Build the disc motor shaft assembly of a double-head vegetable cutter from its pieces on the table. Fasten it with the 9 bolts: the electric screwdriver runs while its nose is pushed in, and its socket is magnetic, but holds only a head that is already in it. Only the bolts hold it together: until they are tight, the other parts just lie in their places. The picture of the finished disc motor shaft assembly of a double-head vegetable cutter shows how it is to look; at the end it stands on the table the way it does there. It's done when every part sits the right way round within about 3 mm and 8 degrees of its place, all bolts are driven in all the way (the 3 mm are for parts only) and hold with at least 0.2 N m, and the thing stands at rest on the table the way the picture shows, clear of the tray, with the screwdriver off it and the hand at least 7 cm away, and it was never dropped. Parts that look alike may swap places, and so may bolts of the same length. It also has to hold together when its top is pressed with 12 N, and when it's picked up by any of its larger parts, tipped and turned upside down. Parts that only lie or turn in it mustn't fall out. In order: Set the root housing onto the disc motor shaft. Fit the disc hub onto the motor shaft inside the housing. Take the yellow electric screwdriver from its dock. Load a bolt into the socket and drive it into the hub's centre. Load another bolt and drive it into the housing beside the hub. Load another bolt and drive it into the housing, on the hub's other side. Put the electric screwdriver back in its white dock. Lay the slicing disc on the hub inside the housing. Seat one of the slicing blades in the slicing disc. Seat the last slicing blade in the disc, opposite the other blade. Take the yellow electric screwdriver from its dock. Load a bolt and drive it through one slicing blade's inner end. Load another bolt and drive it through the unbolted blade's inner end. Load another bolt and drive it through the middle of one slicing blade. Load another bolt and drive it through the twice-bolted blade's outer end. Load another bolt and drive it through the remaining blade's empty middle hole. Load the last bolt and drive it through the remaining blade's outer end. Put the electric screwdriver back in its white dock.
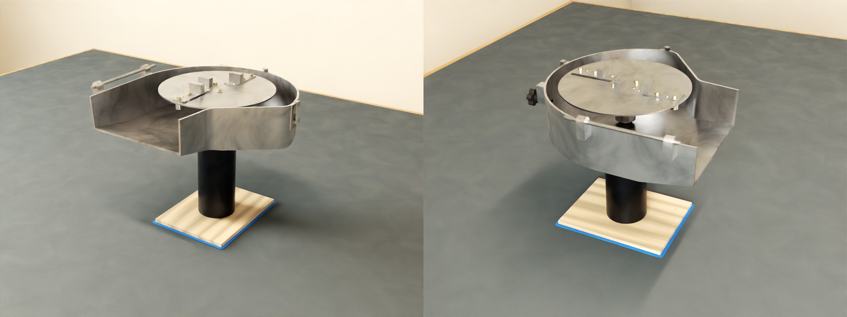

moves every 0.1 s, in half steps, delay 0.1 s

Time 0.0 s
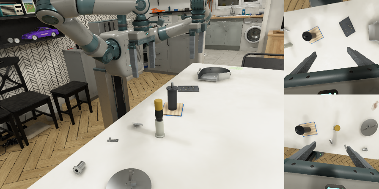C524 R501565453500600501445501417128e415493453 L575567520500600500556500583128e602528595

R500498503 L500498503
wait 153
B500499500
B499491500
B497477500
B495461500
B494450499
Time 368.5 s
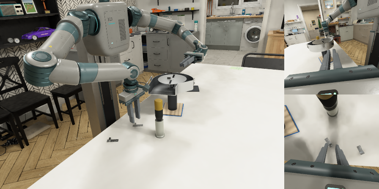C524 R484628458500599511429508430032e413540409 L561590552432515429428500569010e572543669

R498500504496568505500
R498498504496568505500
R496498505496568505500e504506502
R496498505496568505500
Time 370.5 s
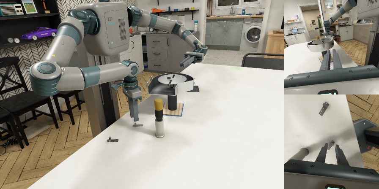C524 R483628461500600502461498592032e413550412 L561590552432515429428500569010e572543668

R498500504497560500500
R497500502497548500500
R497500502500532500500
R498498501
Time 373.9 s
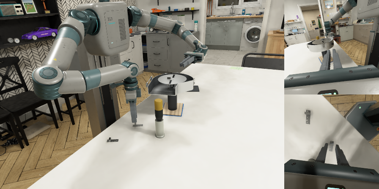C524 R483632462500600500502500600032e413555414 L561590552432515429428500569010e572543668

R500530500
R498518501
hold
hold
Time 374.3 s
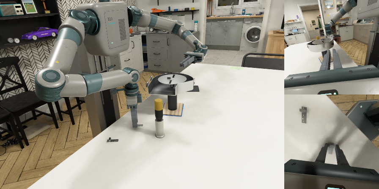C524 R483638462500600500502500600032e413557415 L561590552432515429428500569010e572543668

hold
R498498501500500500468
hold
hold
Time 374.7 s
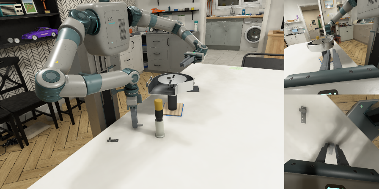C524 R483638462500600500502500600019e413557415 L561590552432515429428500569010e572543668

hold
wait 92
R500492500
R498480501
R500454497500498500500
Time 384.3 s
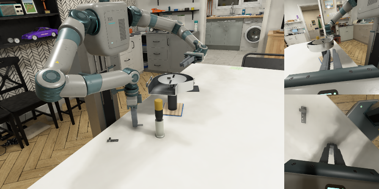C524 R484638462500600500502500600017e413557415 L561590552432515429428500569010e572543668

R504426495502492503500
R508398491505486506500
R514378489507480510500
R517366489508478511500
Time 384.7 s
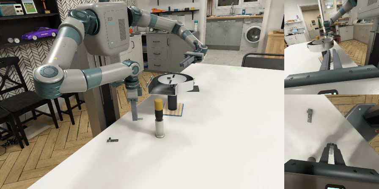C524 R485626461499600502497498600017e415553414 L561590552432515429428500569010e572543668

R517362489508474511500e546432478
R516362491508472511500
R513362490509468508500
R518366501508462507500
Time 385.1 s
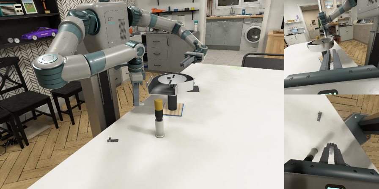C524 R488604459492600505483493598017e421542410 L561590552432515429428500569010e572543668

R531372514507456502500e570440492
R549396538504450499500e596438497
R568426559502444496500e619444507
R582456581502440493500e636446517
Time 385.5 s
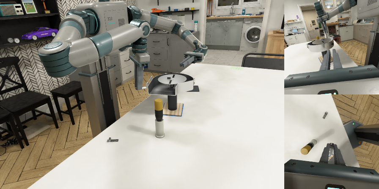C524 R493585462490599507460490591017e430532408 L561590552432515429428500569010e572543668

R589474593501438492500
R592484598501438492500
R592488601500440490500e642492550
R592492601502440489500
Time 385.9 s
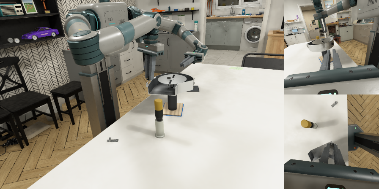C524 R508580476492600504430491571017e453526412 L562590552432515429428500569010e572543669

R593496602502442489500
R589502600500448490500
R584510594498456491500
R580516588498462491500
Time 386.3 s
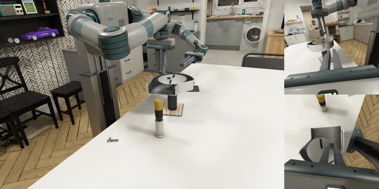C524 R523580493496600502411495546017e475525422 L562590552432515429428500569010e572543669

R578522582498466491500
R560526565500474493500
R536528540499484496500
R513524517
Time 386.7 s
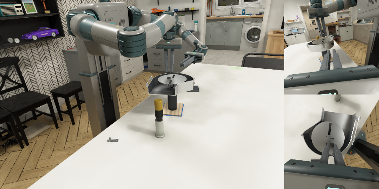C524 R535584506499600500404499529017e490527434 L562590552432515429428500569010e572543669

hold
hold
hold
hold
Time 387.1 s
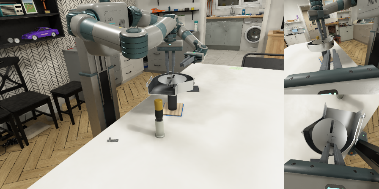C524 R537586507500600500404500527017e492529436 L561590552432515429428500569010e572543669

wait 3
R505502496
R520508493
R528514491
R527516492
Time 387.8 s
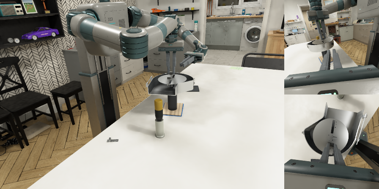C524 R538587506499600500404499527017e492529436 L561590552432515429428500569010e572543669

R519514495
R510510497
R504506499
R500504500
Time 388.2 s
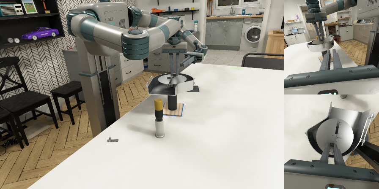C524 R542589505499600500404499527017e493531437 L562590552432515429428500569010e572543669

R497502502
R494502502
R493500500
R495500496
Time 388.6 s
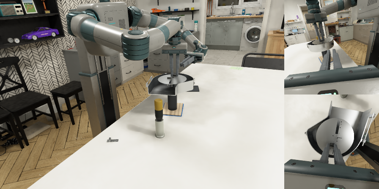C524 R542590506500600500404500527017e493531437 L562590552432515429428500569010e572543669

R496500495
hold
R500500500
R498500501
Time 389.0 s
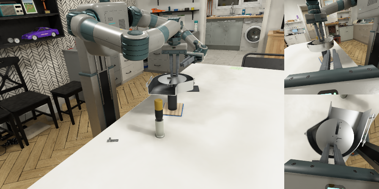C524 R542590505500600500404499527017e493531437 L562590552432515429428500569010e572543669

hold
hold
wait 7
R497498500500500500515
R497498500500500500511
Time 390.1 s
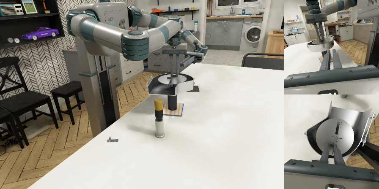C524 R542591505500600500404500527017e493531437 L561590552432515429428500569010e572543669

hold
hold
R497494500
R497484500
R497466500
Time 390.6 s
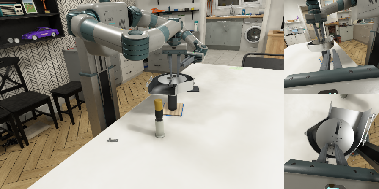C524 R542590505499600500404499527028e493531437 L562590552432515429428500569010e572543669

R497446500
R497446500
R497462500
R497482500
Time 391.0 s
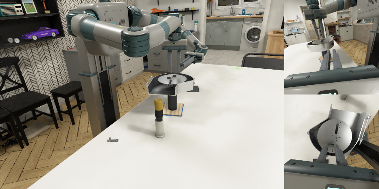C524 R542584505500600500404500527028e494527437 L562590552432515429428500569010e572543669

hold
hold
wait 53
R496496498
R482488486500506500500
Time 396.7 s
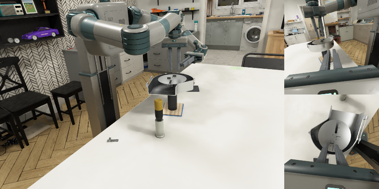C524 R542582505499600500404499527028e494526437 L562590552432515429428500569010e572543669

R463478471499514498504e469484469
R437472450500524497500e443456445
R416470433502532499497
R402478421500538500500e402462421
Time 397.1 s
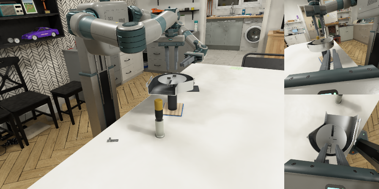C524 R536579500500600500406501535032e490523433 L562590552432515429428500569010e572542668

R396488416501540502500 Le502506499
R396500416500540500500e385494429
R396512416501538502500
R397518418500538500500
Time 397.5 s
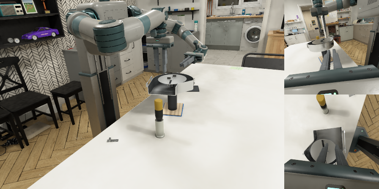C524 R520577487501600500417501555029e473519420 L561590552432515429428500569010e572543668

R398528419500538503505
R398536419500540503500
R399540421500540503497
R401546420500540500500
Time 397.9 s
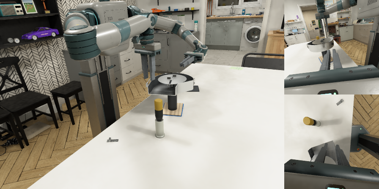C524 R504582474500600500430500572034e451521411 L561590552432515429428500569010e572542668

R402550421500540500500
R405556422500538500500
R407560425500538500500e355510495
R409564426498538501500
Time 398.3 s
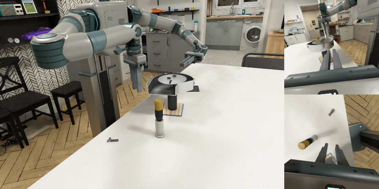C524 R489591461500600500448500586031e426525406 L561590552432515429428500569010e572542668

R413568428498540501500
R415572432500540500500
R416580433500540500500
R417584435499538498500
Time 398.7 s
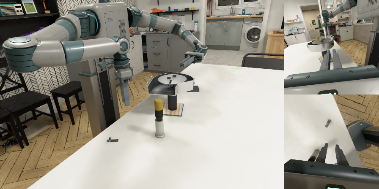C524 R475602449500600501468500595031e404526407 L561590552432515429428500569010e572543669

R420588438499538498500
R424592440499538498500e420492524
R429594443498538501500
R441584452498534501500
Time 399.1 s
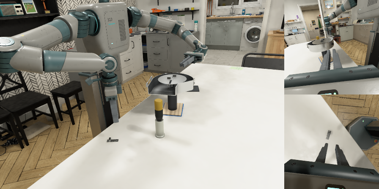C524 R462617439500600500490500599031e386526411 L561590552432515429428500569010e572543669

R453568465500528500500
R471542479
R484522489499508498500
hold
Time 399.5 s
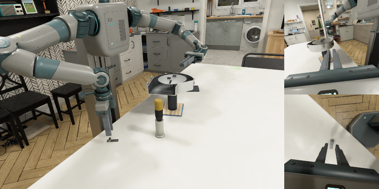C524 R455628433500600501504499600031e380526414 L561590552432515429428500569010e572543669

hold
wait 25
R498500501
R495518504
R490540507
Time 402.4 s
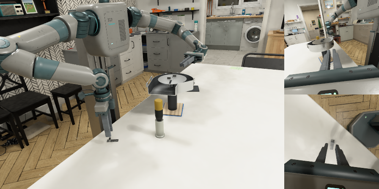C524 R455628433500600500505500600031e379526414 L561590552432515429428500569010e572543669

R489552508
R492550506
R495536504
R500522503
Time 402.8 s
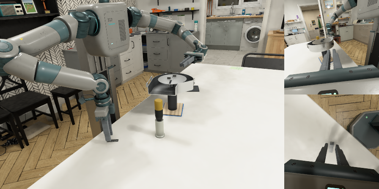C524 R454635434500600500505500600031e381529414 L561590552432515429428500569010e572543669

R498510501
hold
hold
R500498500500500500469
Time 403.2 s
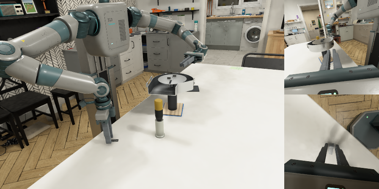C524 R454638434500600500505500600031e382530414 L561590552432515429428500569010e572543669

hold
hold
hold
hold
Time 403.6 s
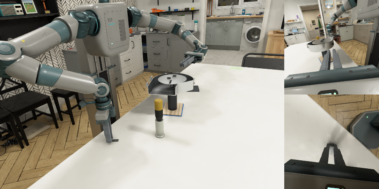C524 R454638434500600500505500600017e382530414 L561590552432515429428500569010e572543669

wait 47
R498496501 L500498503500500500522
R498486501 L506500508
R502470503500502500500 L511504514500500497509
R514444512500514500500 L521514521502502486500
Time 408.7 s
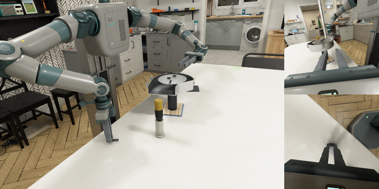C524 R454637434500600500505500600017e382530414 L562590552432515429428500569032e572543669

R530422523500528500500 L528522527505504474495
R550406535500542500500 L533532527507508457500
R566398543500552500500 L537540525512510446497
R576400553501558502500e576502477 L537546522514514439500
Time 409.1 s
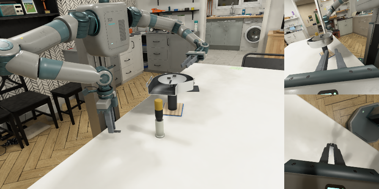C524 R459625437501600500521500598017e382528413 L566594556433528431430509571023e572541670

R581404556501560502500 L539548521515516438497
R585410558500560500500 L540548520515520438500
R588414559500560500500 L540550520515522438496
R589418560500560500500e627504478 L539550515517524439500
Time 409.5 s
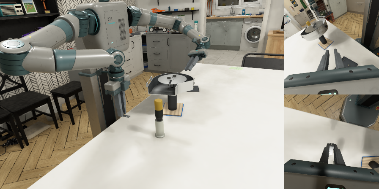C524 R473610446500600500552500585017e395529409 L573602559441555440443525578016e573536670

R591420564500560500500 L537550515519526440497e518484481
R594424564500560500500 L537552515521528441500
R598426566500560500500 L538548514523530445500
R599434568500560500500 L535552513524532446500
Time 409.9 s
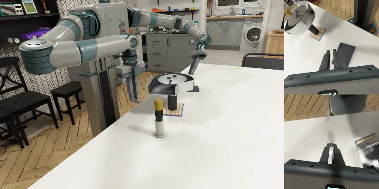C524 R488597456500600500577500563017e416529407 L579610561456578455466532588013e576533667

R601438569500560500500 L534552512526532448500
R602444571500560500500 L534552512527534449500
R604448574500560500500 L534550512528536451503
R607454574500560500500 L533550513532538453500
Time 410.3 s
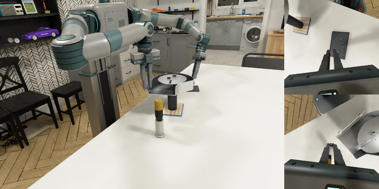C524 R504587467499600500594501534017e441528409 L585619563474593474491525596013e580533661

R610460575500560500500 L530550513532538456494
R610470575502560499500 L524548512531534461500e528510431
R610482575500560497500e625492561 L520546510527528467500
R607502574500560497500 L513536507519518478500
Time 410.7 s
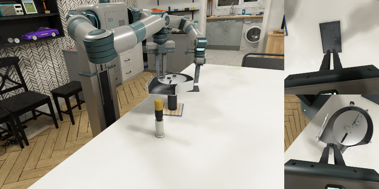C524 R523581479499600501600501501017e464526416 L590628565493600494516507598010e584534651

R598516569499556498500 L505526504
R566528547499540498500
R537528525
R510520507
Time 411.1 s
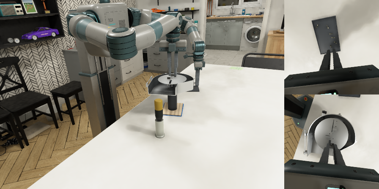C524 R538584489498600500596502472017e481527426 L592632566500600500522500598010e586535646

hold
L497498500
hold
L498500501
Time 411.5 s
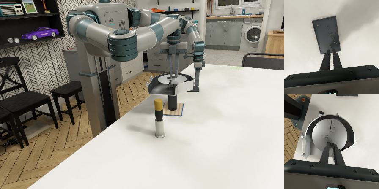C524 R538586490499600500596501471017e482529427 L591632566500600500522500598010e586535646

hold
hold
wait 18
R485506504 L494508502500494500500
R472514506 L488520504500486500500
